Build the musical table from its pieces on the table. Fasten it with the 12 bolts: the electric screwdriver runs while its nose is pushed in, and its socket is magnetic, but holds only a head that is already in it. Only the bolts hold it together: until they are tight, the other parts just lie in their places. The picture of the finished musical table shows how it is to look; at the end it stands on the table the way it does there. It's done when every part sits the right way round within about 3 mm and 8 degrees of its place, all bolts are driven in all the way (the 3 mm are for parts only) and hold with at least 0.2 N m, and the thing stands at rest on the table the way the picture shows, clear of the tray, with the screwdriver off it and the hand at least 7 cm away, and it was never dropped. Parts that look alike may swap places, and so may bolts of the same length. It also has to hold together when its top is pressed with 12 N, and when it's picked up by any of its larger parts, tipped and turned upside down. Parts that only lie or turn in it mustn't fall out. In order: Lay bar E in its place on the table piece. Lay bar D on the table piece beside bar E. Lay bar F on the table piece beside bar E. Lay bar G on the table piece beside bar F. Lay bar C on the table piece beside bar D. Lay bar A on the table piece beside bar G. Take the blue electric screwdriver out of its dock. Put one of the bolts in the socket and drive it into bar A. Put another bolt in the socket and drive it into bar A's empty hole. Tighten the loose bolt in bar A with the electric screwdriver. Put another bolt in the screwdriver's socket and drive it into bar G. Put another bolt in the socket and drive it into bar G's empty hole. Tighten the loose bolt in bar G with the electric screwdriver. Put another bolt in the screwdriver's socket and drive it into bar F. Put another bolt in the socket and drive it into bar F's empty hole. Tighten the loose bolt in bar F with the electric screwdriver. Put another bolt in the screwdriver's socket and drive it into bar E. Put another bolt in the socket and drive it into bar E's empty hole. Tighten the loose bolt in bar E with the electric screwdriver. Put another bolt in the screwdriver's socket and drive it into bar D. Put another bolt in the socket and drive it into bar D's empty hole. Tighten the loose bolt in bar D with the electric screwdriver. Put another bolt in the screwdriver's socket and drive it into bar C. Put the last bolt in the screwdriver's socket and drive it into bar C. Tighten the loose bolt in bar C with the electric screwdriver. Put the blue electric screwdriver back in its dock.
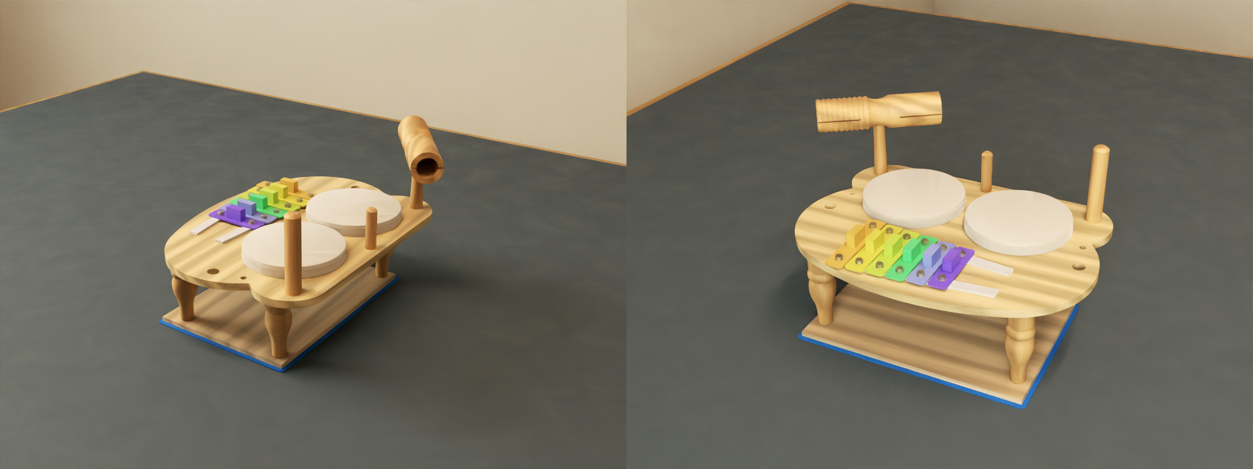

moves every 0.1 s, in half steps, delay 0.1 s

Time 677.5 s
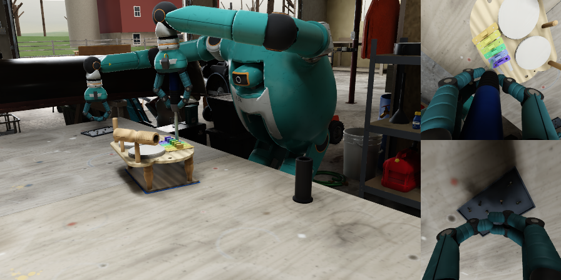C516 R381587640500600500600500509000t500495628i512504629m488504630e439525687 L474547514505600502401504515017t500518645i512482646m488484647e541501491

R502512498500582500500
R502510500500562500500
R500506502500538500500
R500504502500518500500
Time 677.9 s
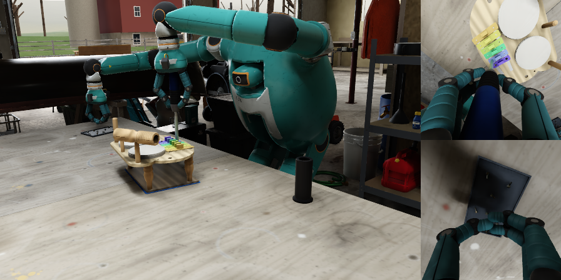C516 R381589640500600500589500455000t500495628i512504629m488504630e439526687 L474547514505600502401504515017t500518645i512482646m488484647e541501491

hold
hold
hold
hold
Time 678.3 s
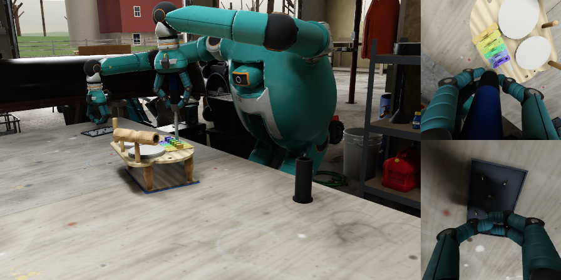C516 R381589640499600500588501453000t500495628i512504629m488504630e439526687 L474547514505600502401504515017t500518645i512482646m488484647e541501491

hold
hold
hold
hold
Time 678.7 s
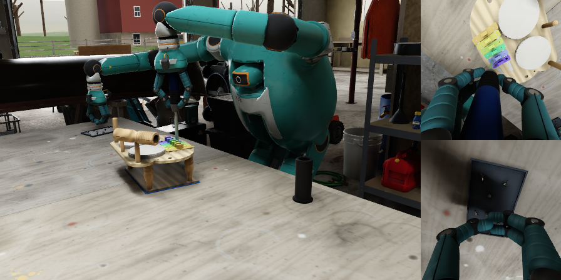C516 R381589640500600500588500453000t500495628i512504629m488504630e439526687 L474547514505600502401504515017t500518645i512482646m488484647e541501491

hold
hold
hold
hold
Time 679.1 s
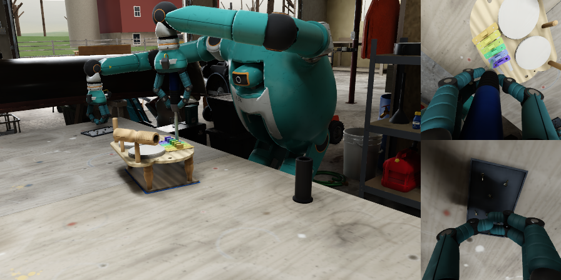C516 R381589640499600500588501453000t500495628i512504629m488504630e439526687 L474547514505600502401504515017t500518645i512482646m488484647e541501491

hold
hold
hold
hold
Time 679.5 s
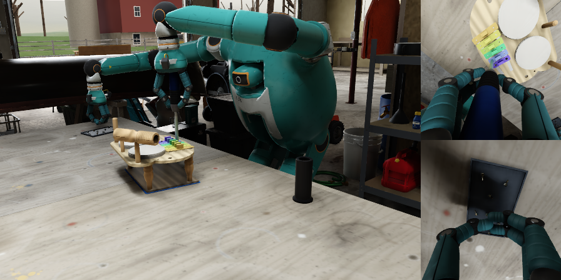C516 R381589640499600500588501453000t500495628i512504629m488504630e439526687 L474547514505600502401504515017t500518645i512482646m488484647e541501491

hold
hold
hold
hold
hold
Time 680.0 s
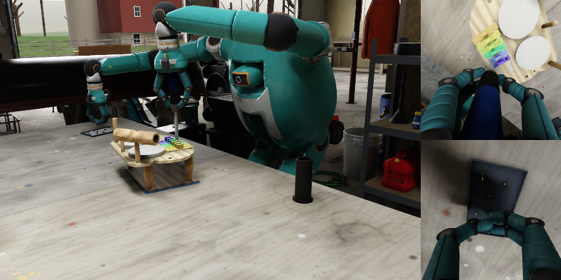C516 R381589640499600500588501453000t500495628i512504629m488504630e439526687 L474547514505600502401504515017t500518645i512482646m488484647e541501491

hold
hold
hold
hold
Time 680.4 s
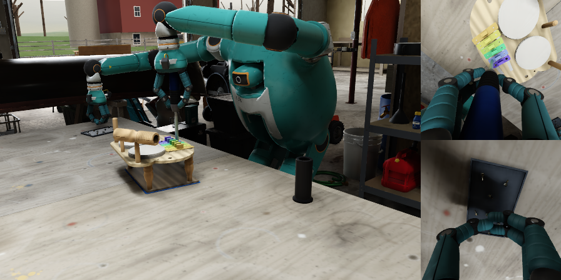C516 R381589640499600500588501453000t500495628i512504629m488504630e439526687 L474547514505600502401504515017t500518645i512482646m488484647e541501491

hold
hold
hold
hold
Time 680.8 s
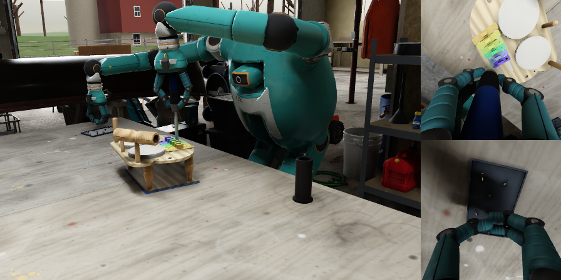C516 R381589640499600500588501453000t500495628i512504629m488504630e439526687 L474547514505600502401504515017t500518645i512482646m488484647e541501491

hold
hold
hold
hold
hold
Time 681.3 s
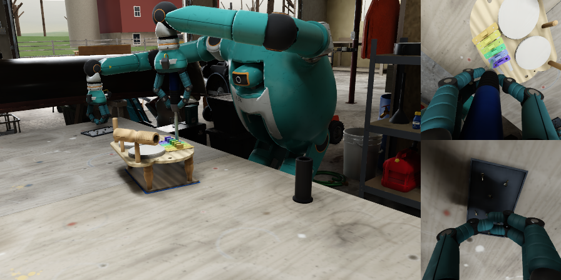C516 R381589640499600500588501453000t500495628i512504629m488504630e439526687 L474547514505600502401504515017t500518645i512482646m488484647e541501491

hold
hold
hold
hold
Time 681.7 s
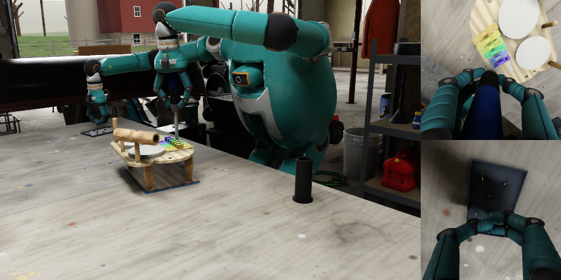C516 R381589640499600500588501453000t500495628i512504629m488504630e439526687 L474547514505600502401504515017t500518645i512482646m488484647e541501491

hold
hold
hold
hold
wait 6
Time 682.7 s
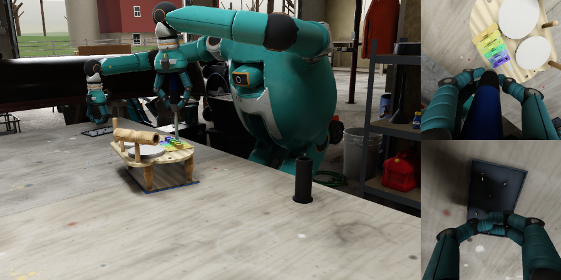C516 R381589640499600500588501453000t500495628i512504629m488504630e439526687 L474547514505600502401504515017t500518645i512482646m488484647e541501491

hold
hold
hold
hold
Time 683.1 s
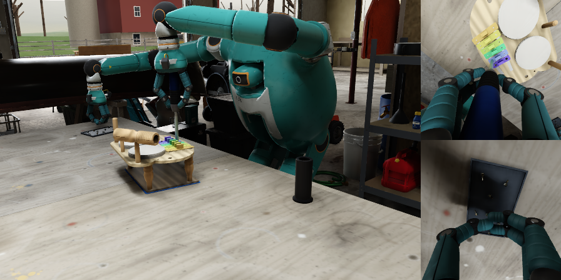C516 R381589640499600500588501453000t500495628i512504629m488504630e439526687 L474547514505600502401504515017t500518645i512482646m488484647e541501491

hold
hold
hold
hold
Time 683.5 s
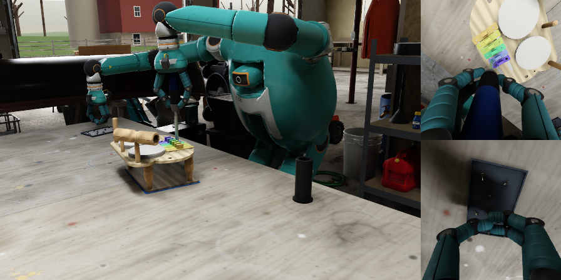C516 R381589640499600500588501453000t500495628i512504629m488504630e439526687 L474547514505600502401504515017t500518645i512482646m488484647e541501491

hold
hold
hold
hold
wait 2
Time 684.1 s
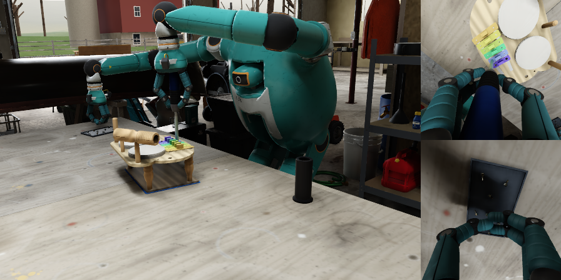C516 R381589640499600500588501453000t500495628i512504629m488504630e439526687 L474547514505600502401504515017t500518645i512482646m488484647e541501491

hold
hold
hold
hold
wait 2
